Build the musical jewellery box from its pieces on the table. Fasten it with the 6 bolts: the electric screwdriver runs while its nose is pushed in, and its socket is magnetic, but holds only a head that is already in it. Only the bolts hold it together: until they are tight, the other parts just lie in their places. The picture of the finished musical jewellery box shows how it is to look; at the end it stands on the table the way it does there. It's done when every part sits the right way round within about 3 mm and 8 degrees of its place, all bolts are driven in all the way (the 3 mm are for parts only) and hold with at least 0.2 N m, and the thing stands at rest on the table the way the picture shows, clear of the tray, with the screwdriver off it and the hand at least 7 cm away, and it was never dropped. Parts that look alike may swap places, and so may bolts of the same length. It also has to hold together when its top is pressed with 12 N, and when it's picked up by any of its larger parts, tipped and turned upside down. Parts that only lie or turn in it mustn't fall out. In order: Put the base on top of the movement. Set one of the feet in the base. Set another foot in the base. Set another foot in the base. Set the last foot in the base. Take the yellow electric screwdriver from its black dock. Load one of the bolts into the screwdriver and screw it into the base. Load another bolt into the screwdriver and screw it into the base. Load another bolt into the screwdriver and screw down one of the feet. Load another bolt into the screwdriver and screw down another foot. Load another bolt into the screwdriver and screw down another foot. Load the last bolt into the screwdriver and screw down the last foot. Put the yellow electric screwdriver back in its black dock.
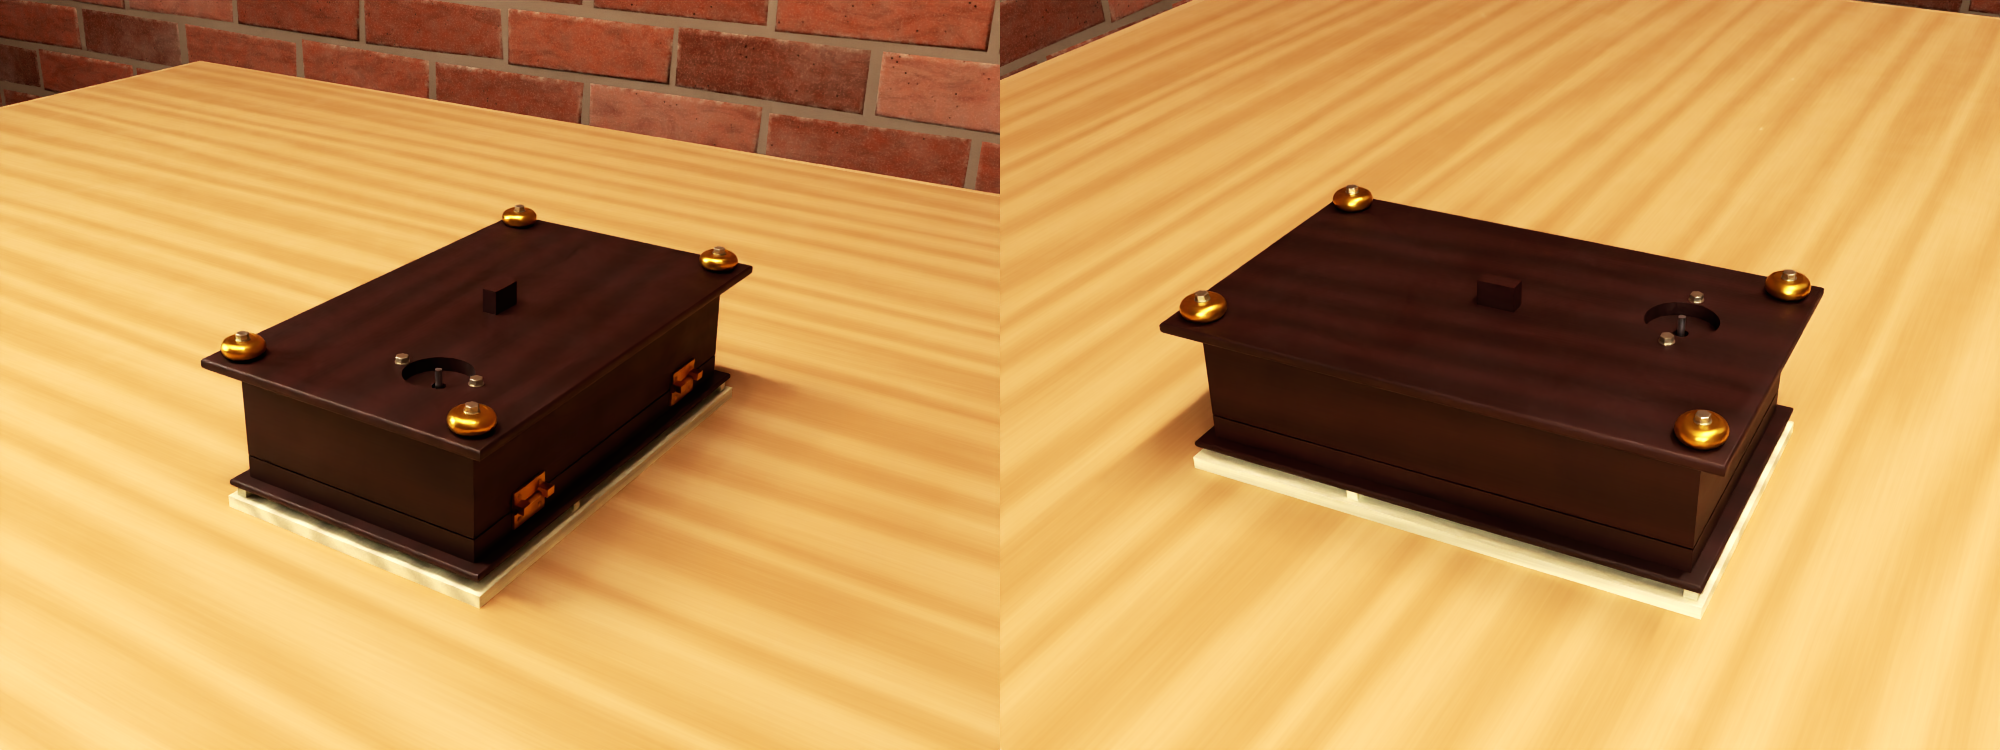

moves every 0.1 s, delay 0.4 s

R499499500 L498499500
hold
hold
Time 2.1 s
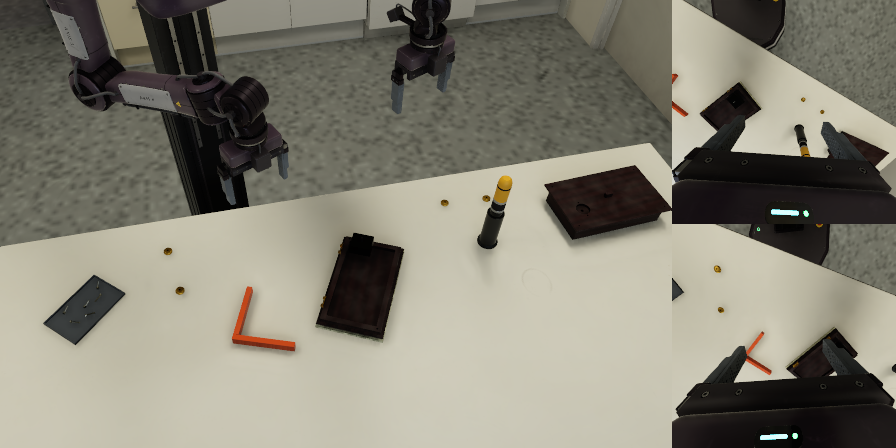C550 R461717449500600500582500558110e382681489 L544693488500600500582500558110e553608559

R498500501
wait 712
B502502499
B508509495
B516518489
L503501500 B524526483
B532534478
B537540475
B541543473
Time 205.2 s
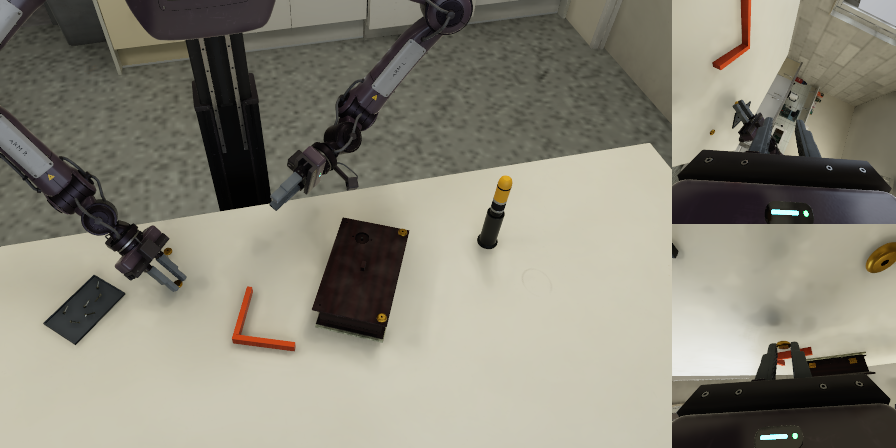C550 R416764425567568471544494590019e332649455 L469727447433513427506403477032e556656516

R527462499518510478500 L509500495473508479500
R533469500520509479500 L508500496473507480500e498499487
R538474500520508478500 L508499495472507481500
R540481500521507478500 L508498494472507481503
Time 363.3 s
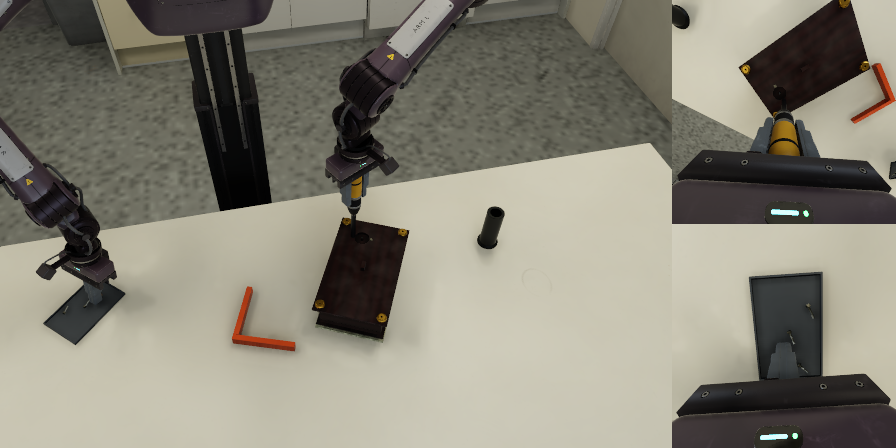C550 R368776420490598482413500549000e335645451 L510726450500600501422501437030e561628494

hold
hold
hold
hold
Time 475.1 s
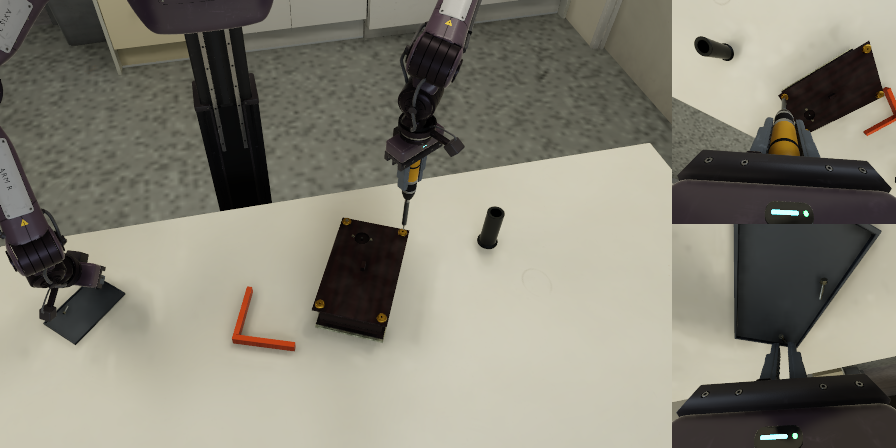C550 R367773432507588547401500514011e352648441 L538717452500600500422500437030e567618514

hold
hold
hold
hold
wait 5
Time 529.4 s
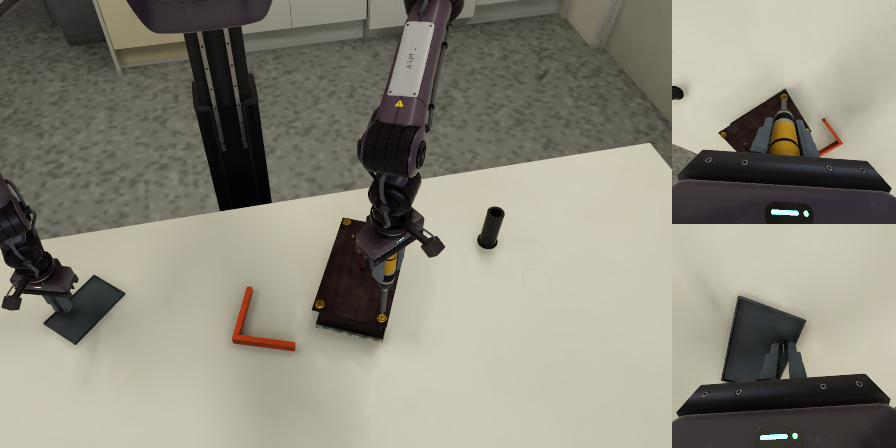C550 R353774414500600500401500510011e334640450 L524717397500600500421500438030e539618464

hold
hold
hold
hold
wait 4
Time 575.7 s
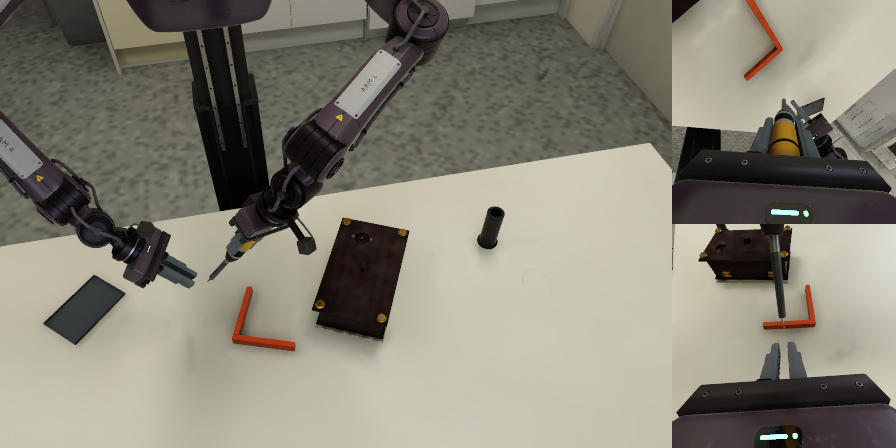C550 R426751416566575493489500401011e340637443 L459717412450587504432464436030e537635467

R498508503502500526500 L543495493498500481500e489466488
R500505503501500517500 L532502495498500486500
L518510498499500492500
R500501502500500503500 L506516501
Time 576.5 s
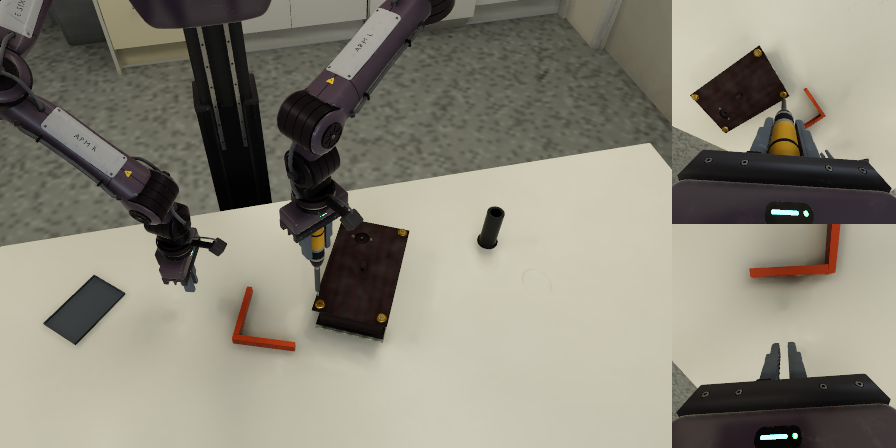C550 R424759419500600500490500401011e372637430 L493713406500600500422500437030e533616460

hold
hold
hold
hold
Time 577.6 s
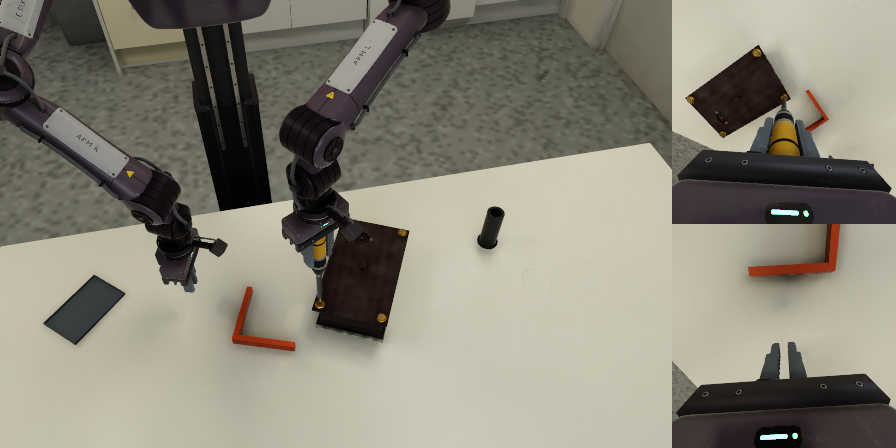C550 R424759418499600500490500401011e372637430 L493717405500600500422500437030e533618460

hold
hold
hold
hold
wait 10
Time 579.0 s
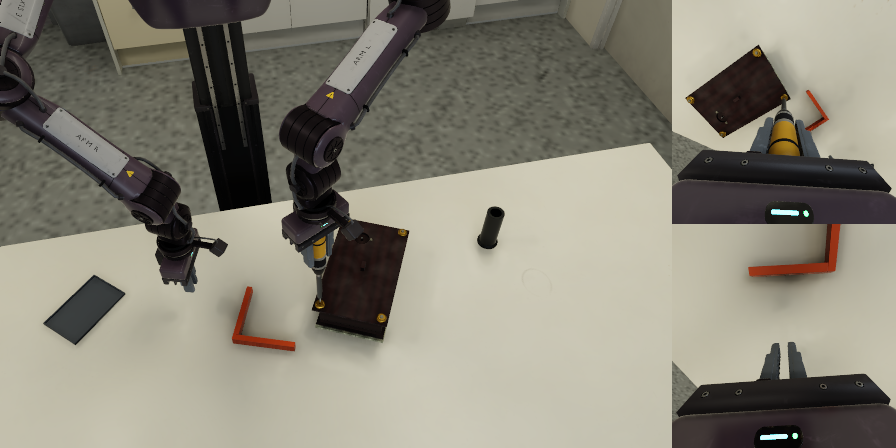C550 R424759418499600500490500401011e372637430 L493717405500600500422500437030e533618460

hold
hold
hold
hold
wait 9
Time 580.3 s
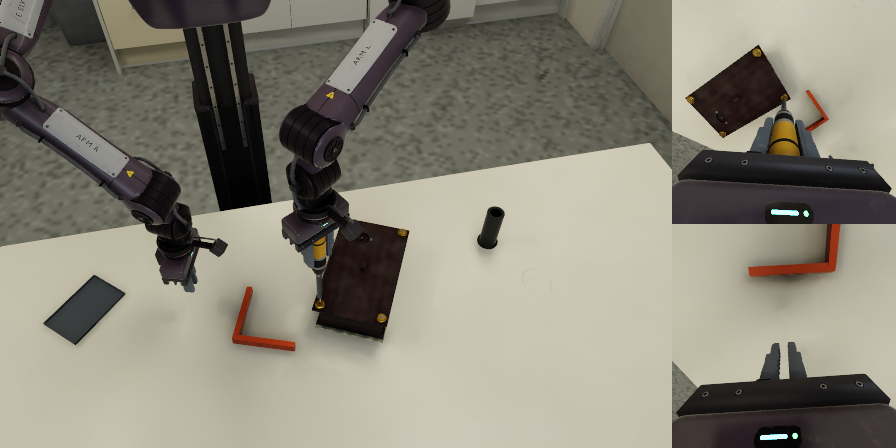C550 R424759418499600500490500401011e372637430 L493717405500600500422500437030e533618460

hold
hold
hold
hold
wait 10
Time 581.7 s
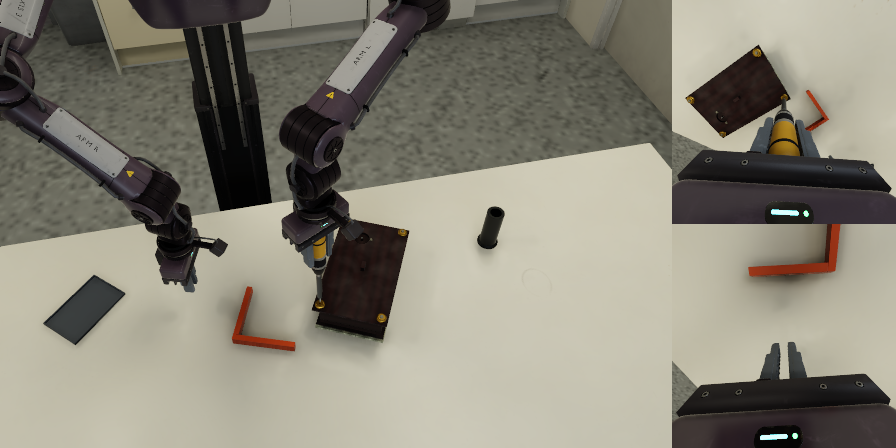C550 R424759418499600500490500401011e372637430 L493717405500600500422500437030e533618460

hold
hold
hold
hold
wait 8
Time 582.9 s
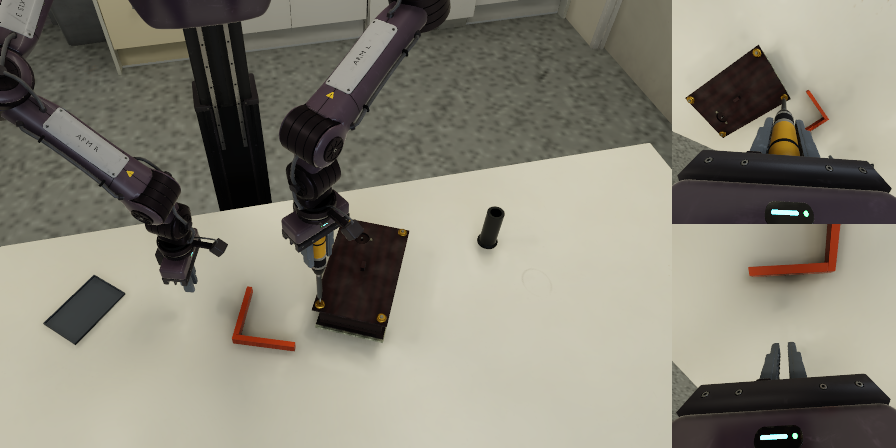C550 R424759418499600500490500401011e372637430 L493717405500600500422500437030e533618460

hold
hold
hold
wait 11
L499500501
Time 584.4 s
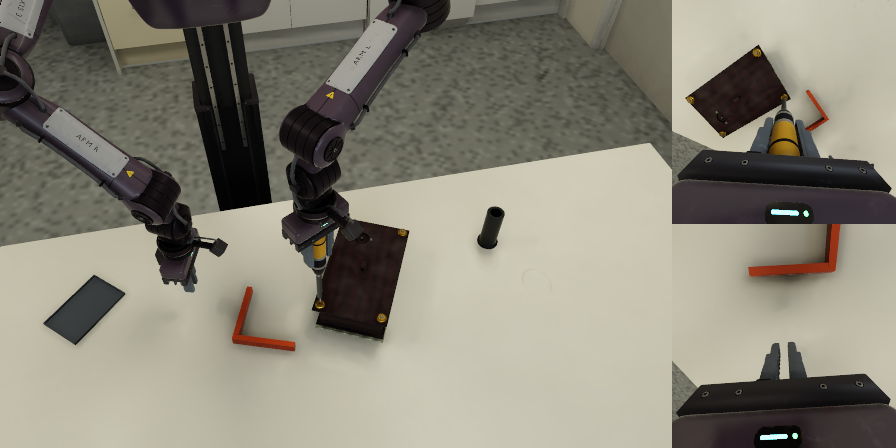C550 R424759418499600500490500401011e372637430 L493717405500600500422500437030e533618460

L499501501
L500501502
L500501502
hold
L500500501
hold
L501499501
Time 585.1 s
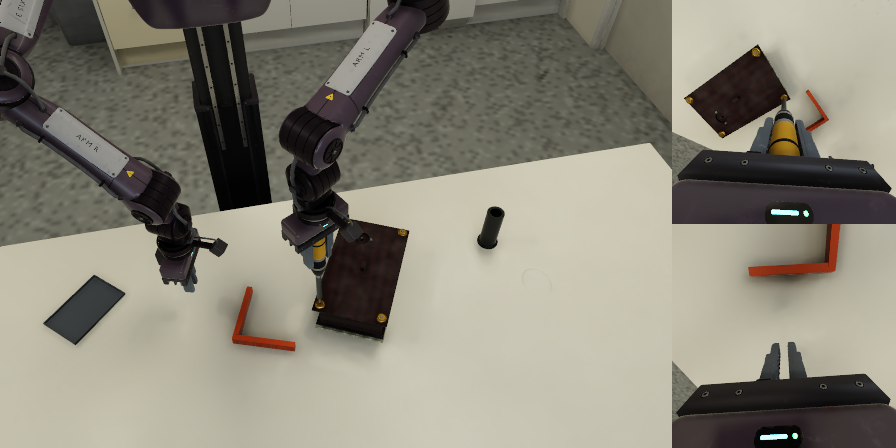C550 R424759418499600500490500401011e372637430 L493718405500600500422500437030e533619460

L501498502
L500498503
L498499503
L498499502
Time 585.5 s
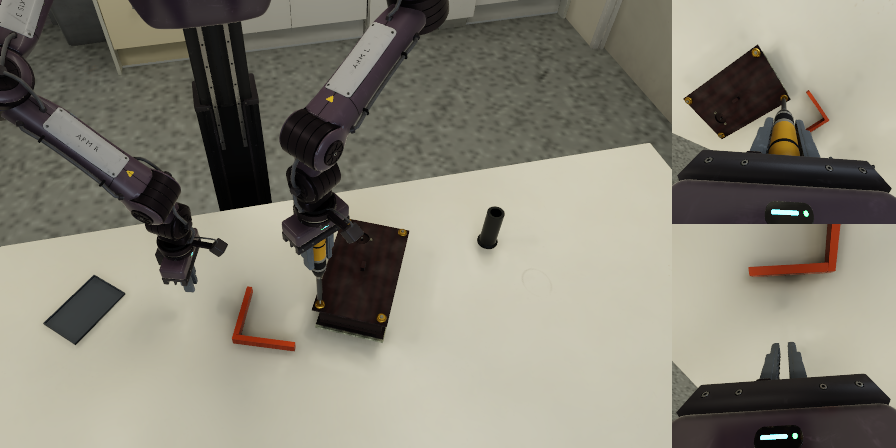C550 R424759418499600500490500401011e372637430 L493718405500600500422500437030e532619460

L498499500
hold
hold
L501499502
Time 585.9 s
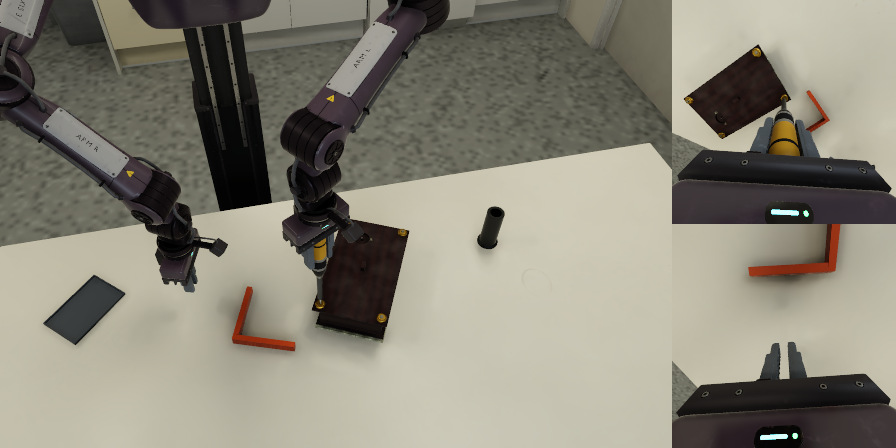C550 R424759418499600500490500401011e372637430 L493719405501600499422500437030e533619460

hold
L500500502
L500500502
L500500502
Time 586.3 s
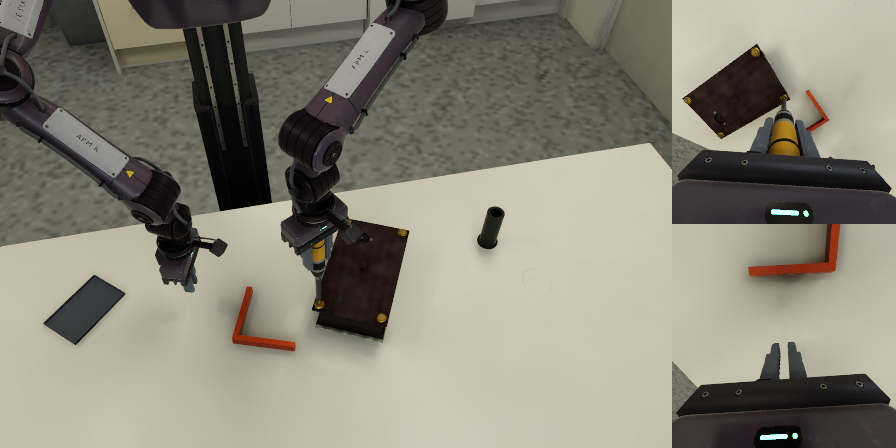C550 R424759418499600500490500401011e372637430 L492719405500600500422500437030e532619460

L500501501
L500501501
L500501501
L500501501
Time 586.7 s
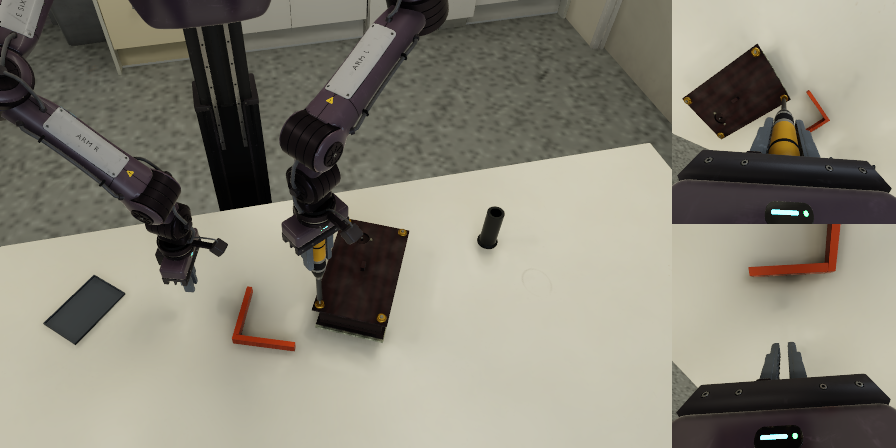C550 R424759418499600500490500401011e372637430 L493719405500600500422500437030e532619460

hold
L500500501
hold
L500499502
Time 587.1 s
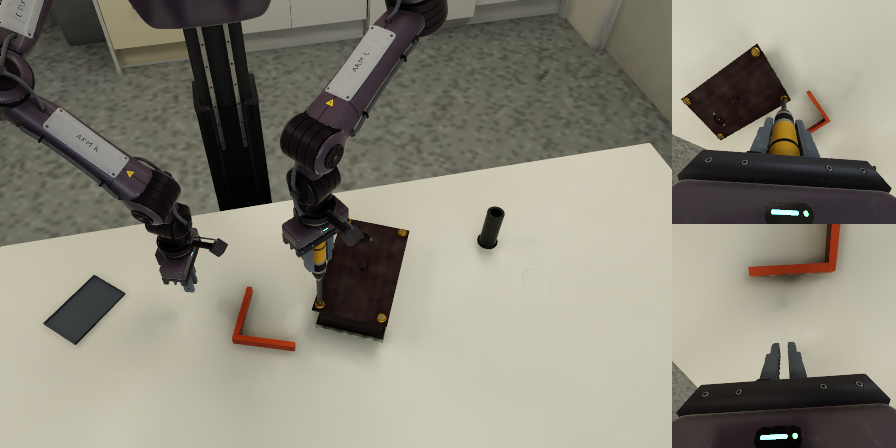C550 R424759418499600500490500401011e372637430 L493721405500600500422500437030e532620460

hold
hold
hold
hold
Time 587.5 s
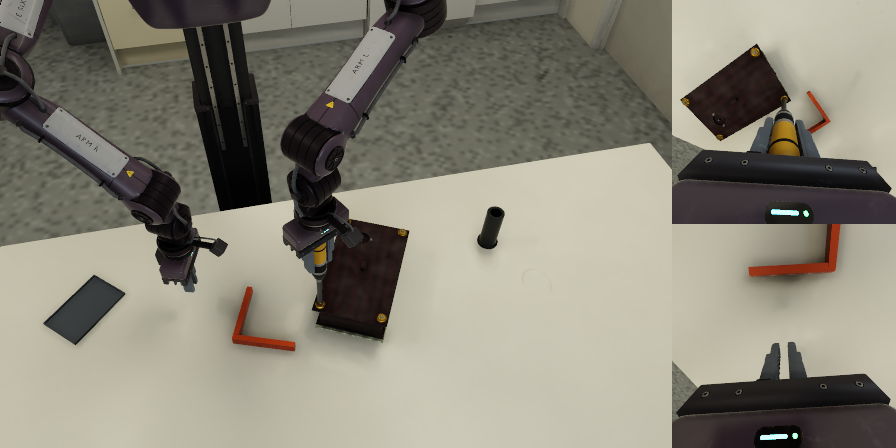C550 R424759418499600500490500401011e372637430 L493721405500600500422500437030e532620460

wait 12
L499499502
L498499502
L497499502
L498499501
L499499500
L501499500
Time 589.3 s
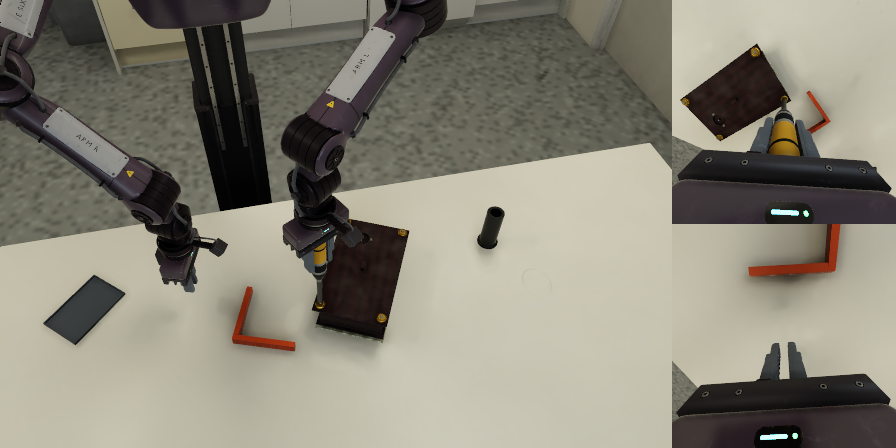C550 R424759418499600500490500401011e372637430 L493721405501600499422500437030e532620460

L502499501
L502499502
L501499503499500500500
hold
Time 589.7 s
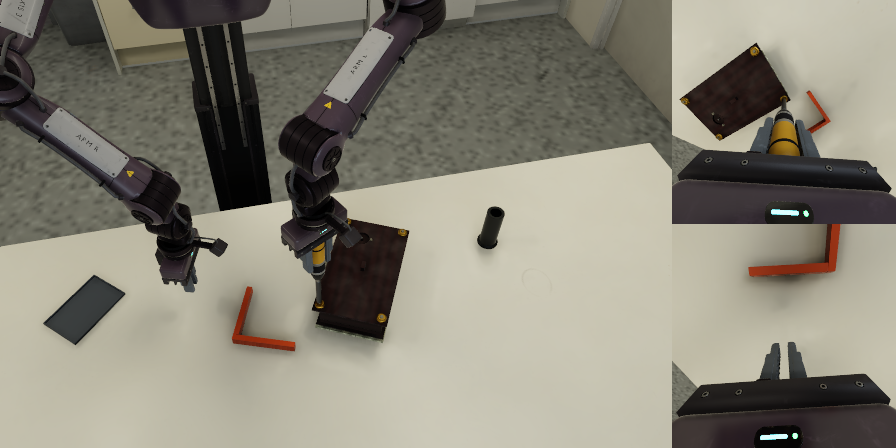C550 R424759418499600500490500401011e372637430 L492721405501600500422500437030e531620460

L499499502
hold
L498499501
L499499500
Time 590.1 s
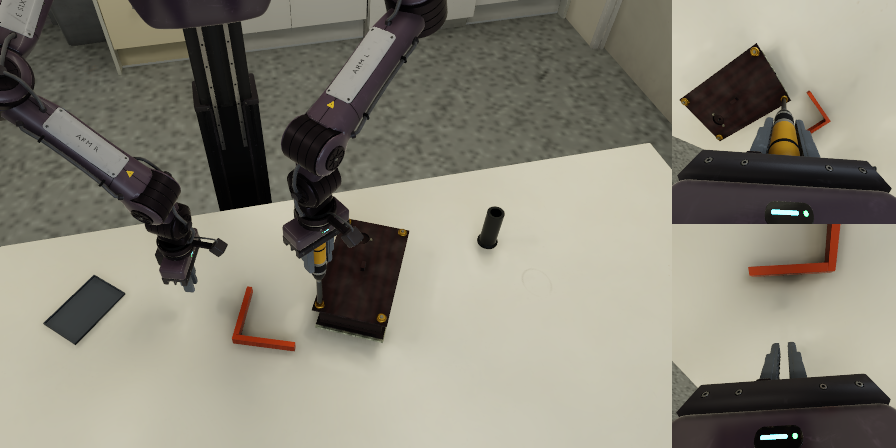C550 R424759418499600500490500401011e372637430 L493721405500600499422499437030e533620460

hold
L500499500
L501499500
L501499501
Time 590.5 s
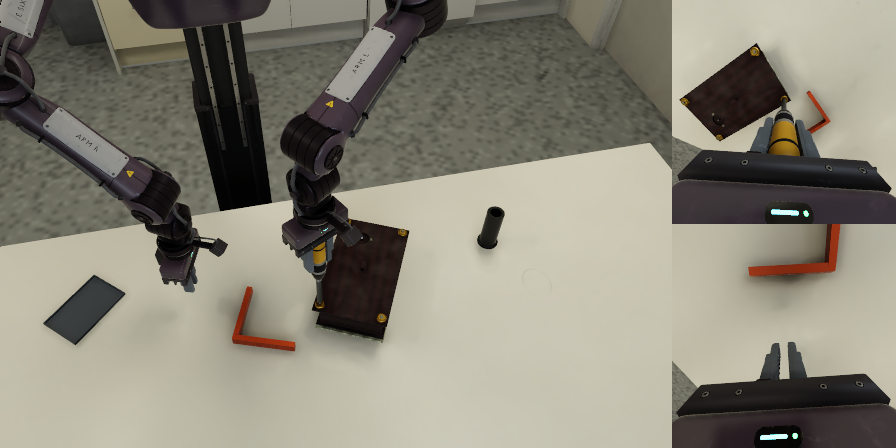C550 R424759418499600500490500401011e372637430 L492721405501600499422500437030e532620460

hold
L500499502
hold
hold
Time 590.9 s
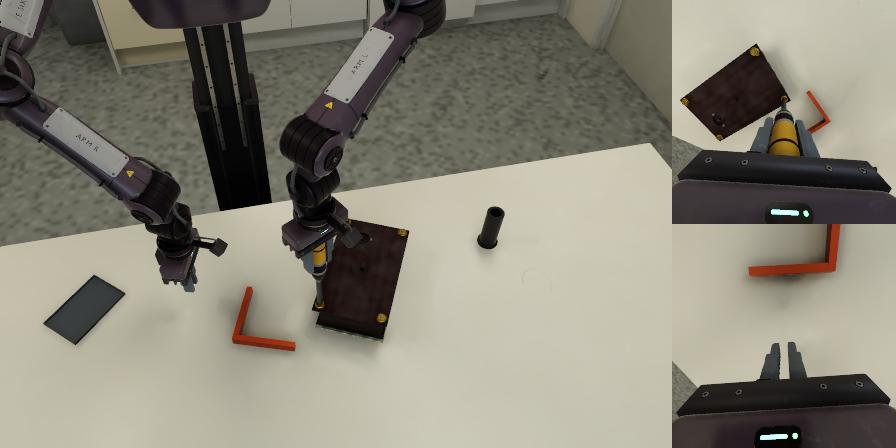C550 R424759418499600500490500401011e372637430 L493721405500600500422500437030e532620460

hold
hold
hold
hold
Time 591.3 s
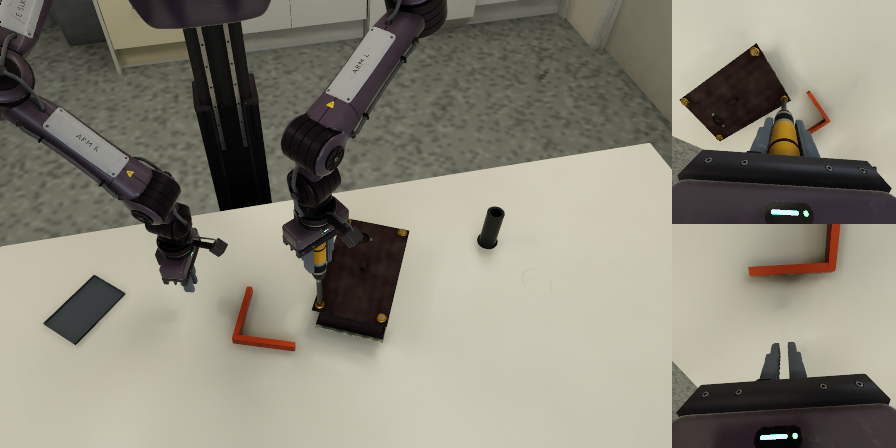C550 R424759418499600500490500401011e372637430 L493721405500600499422500437030e532620460

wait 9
L500500501
L500502501
L500503501
L500504501
L500504501
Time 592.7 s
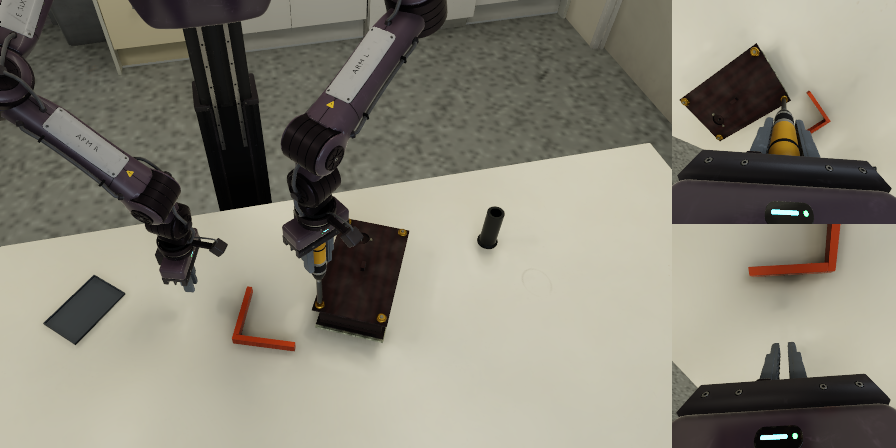C550 R424759418499600500490500401011e372637430 L493721405500600499422500437030e532620460

L500504501
L500504501
L500505502
hold
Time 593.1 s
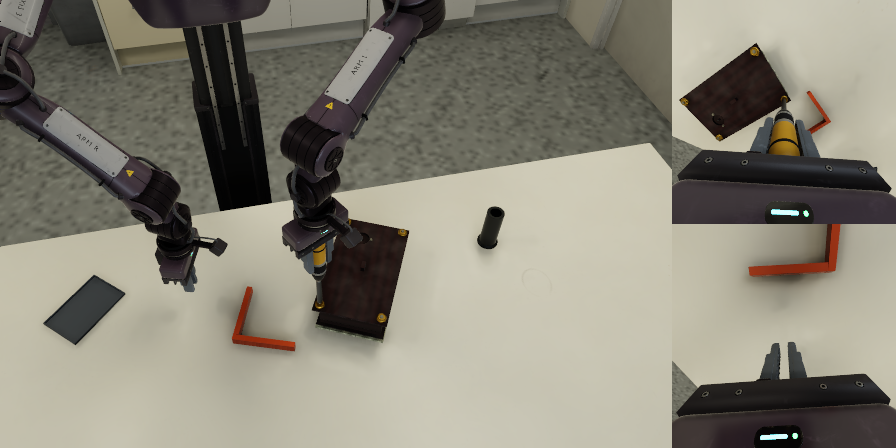C550 R424759418499600500490500401011e372637430 L493722405501600500422500437030e531621460

hold
hold
hold
hold
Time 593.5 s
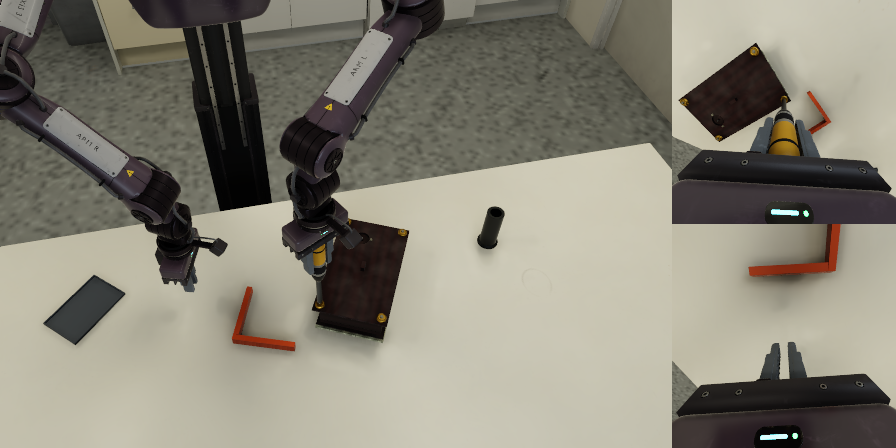C550 R424759418499600500490500401011e373637430 L492722405501600499422500437030e531621460

Le499513502
L500504501
L501505501
hold
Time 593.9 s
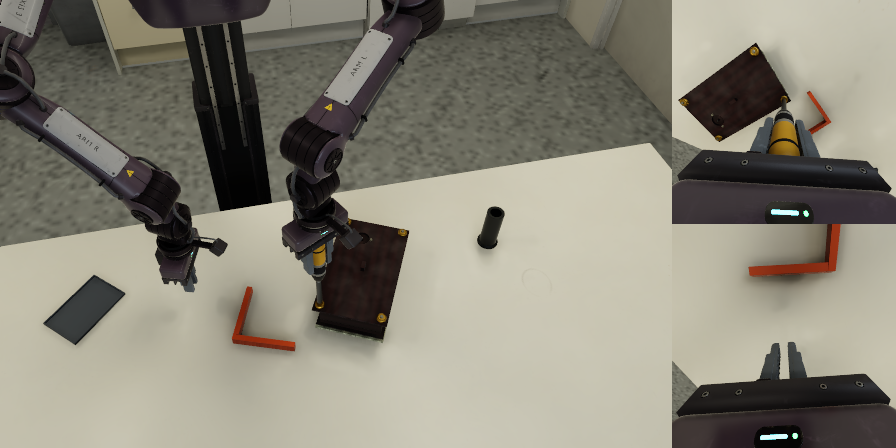C550 R424759418499600500490500401011e373637430 L492722405501600500422500437030e531621460

L500505501
hold
hold
L501505502
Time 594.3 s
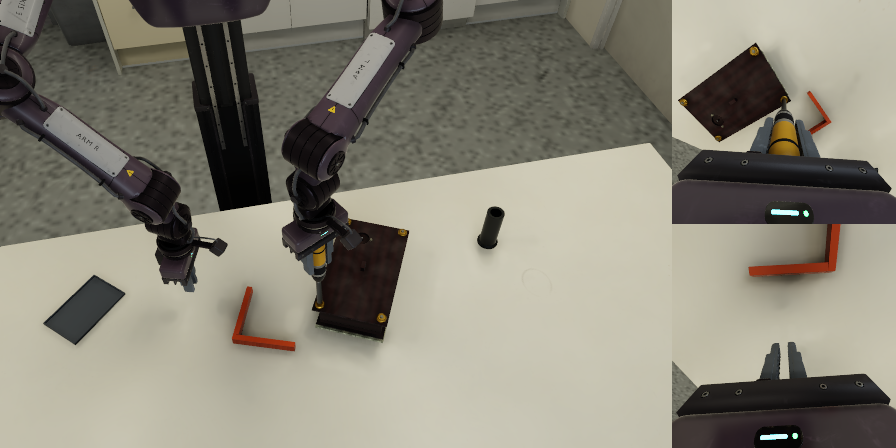C550 R424759418499600500490500401011e373637430 L493723405501600500422500437030e531624460

hold
hold
L500505501
L500506501
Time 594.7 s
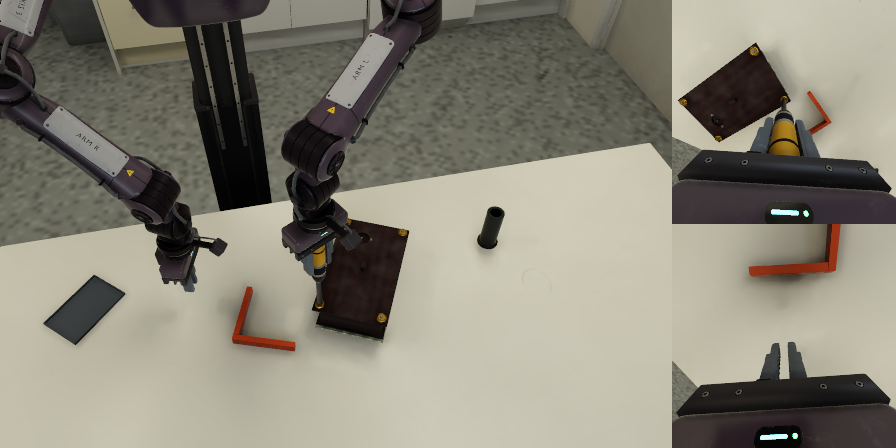C550 R424759418499600500490500401011e373637430 L492723405501600500422500437030e531624460

hold
hold
hold
hold
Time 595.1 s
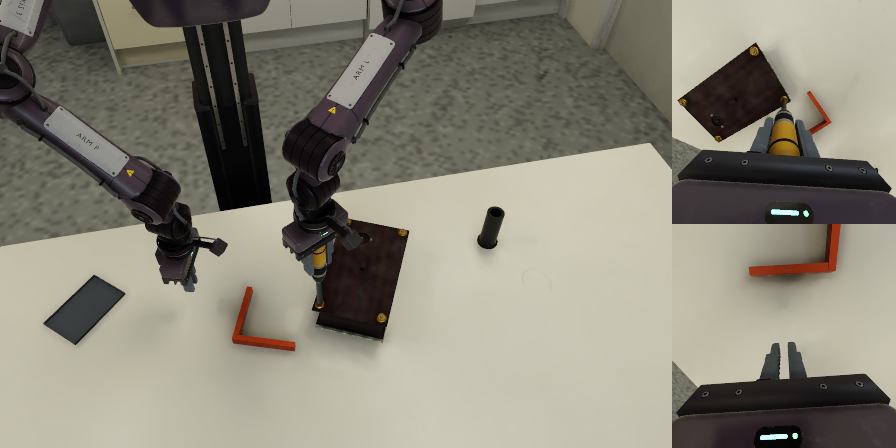C550 R424759418499600500490500401011e373637430 L492723405501600500422500437030e531624460

hold
hold
hold
hold
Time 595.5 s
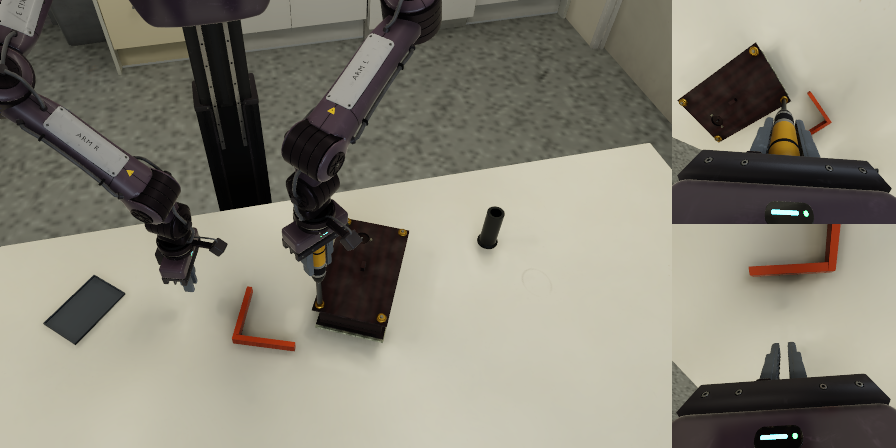C550 R424759418499600500490500401011e373637430 L492723405501600500422500437030e531624460

L500506502
hold
hold
L501505501
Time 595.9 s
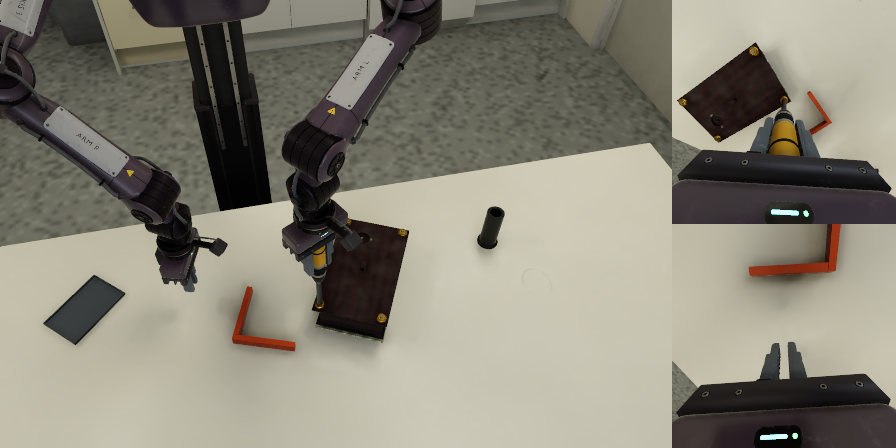C550 R424759418499600500490500401011e373637430 L492723405501600500422500437030e531624460

hold
L500506501
hold
hold
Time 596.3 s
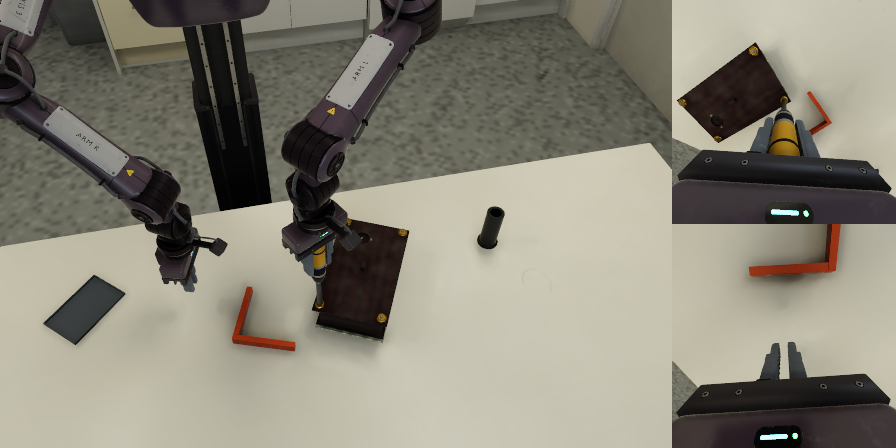C550 R424759418499600500490500401011e373637430 L492723405501600500422500437030e531624460

hold
hold
hold
hold
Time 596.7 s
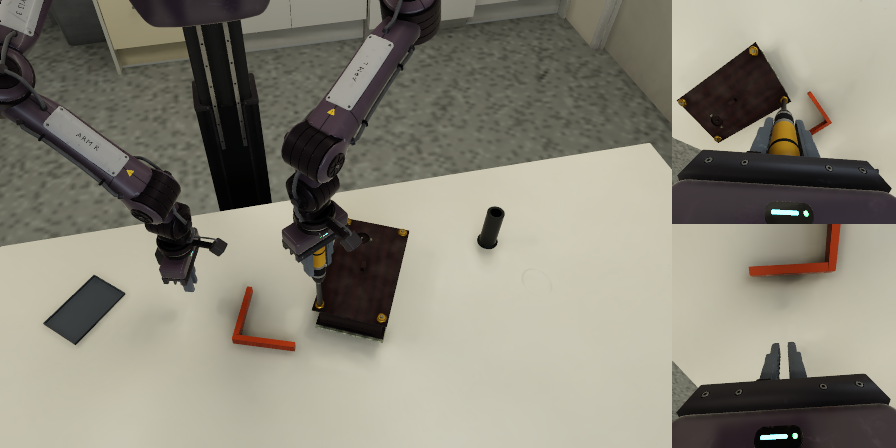C550 R424759418499600500490500401011e373637430 L492724405501600500422500437030e531624460

L500506502
hold
hold
hold
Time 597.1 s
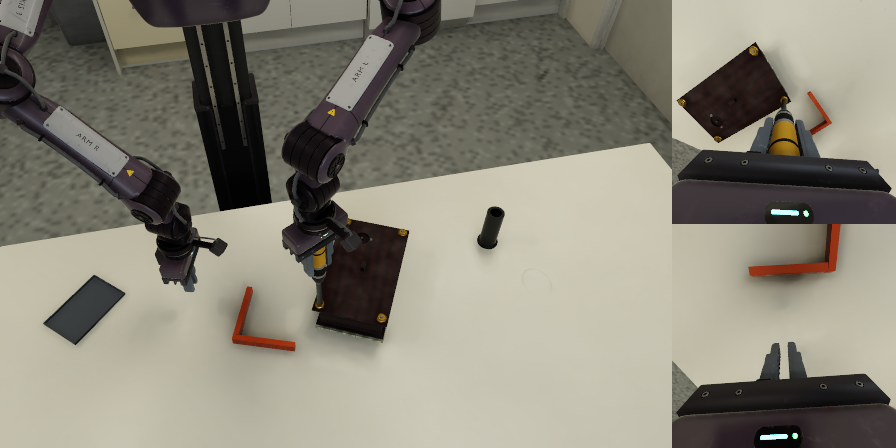C550 R424759418499600500490500401011e373637430 L492724405501600500422500437030e531624460

hold
hold
hold
hold
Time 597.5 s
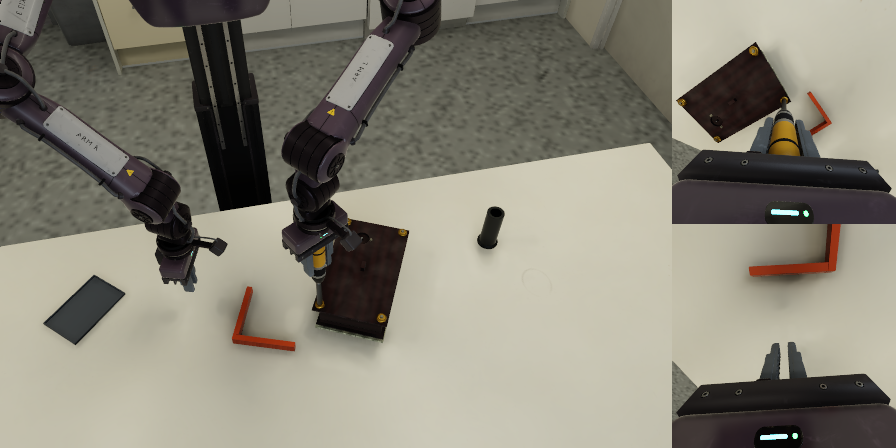C550 R424759418499600500490500401011e373637430 L492724405501600500422500437030e531624460

hold
hold
hold
hold
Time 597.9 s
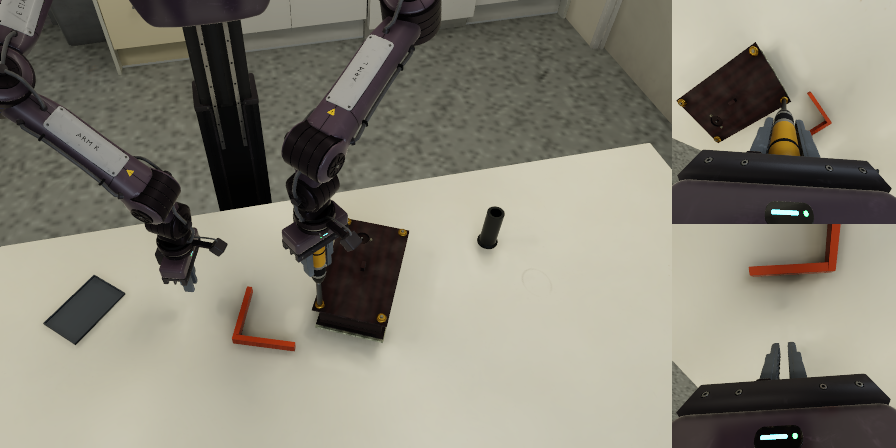C550 R424759418499600500490500401011e373637430 L492724405501600500422500437030e531624460

hold
hold
hold
hold
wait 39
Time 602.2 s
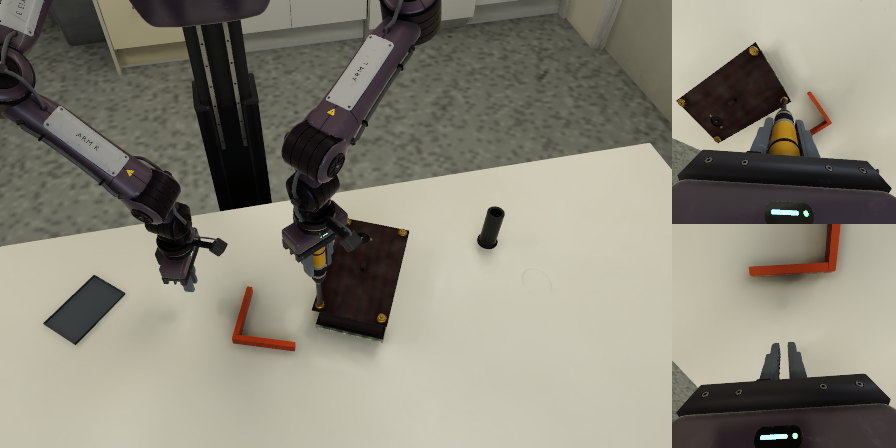C550 R424759418499600500490500401011e373637430 L492724405501600500422500437030e531624460

hold
hold
hold
hold
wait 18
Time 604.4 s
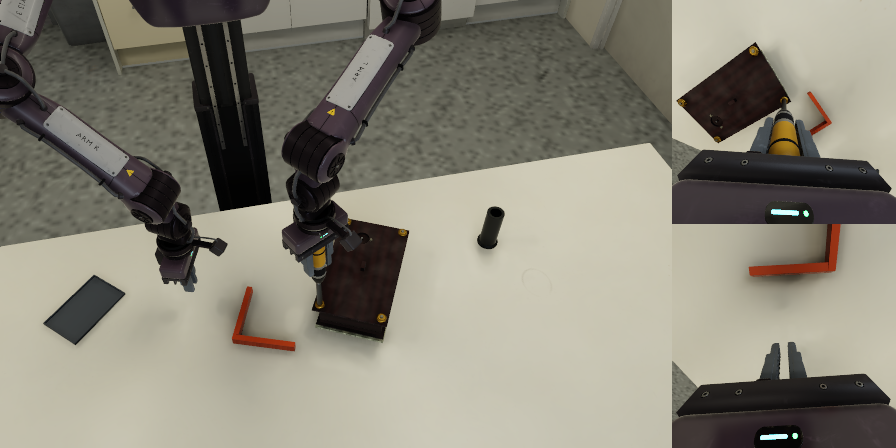C550 R424759418499600500490500401011e373637430 L492724405501600500422500437030e531624460

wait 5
L501504501
L501497501
L501488502
L502478503
L505468505
L515467512e516481508
L527469517e523472513
L537475522e526469519
